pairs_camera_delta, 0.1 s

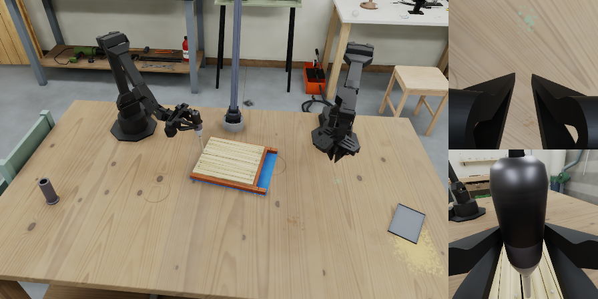R -105 -100 1344, 92 34 -21, -39 62 -68, 36. L 399 36 1245, 0 76 65, 61 51 -60, 17. Camera 1005, 0 -75 -66

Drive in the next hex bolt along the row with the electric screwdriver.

R: position x=+2 y=+2 z=+3 rotation rx=-0.1 ry=-0.1 rz=+0.0 grip=-4 | L: position x=+0 y=+0 z=+0 rotation rx=+0.1 ry=+0.1 rz=+0.0 grip=-1
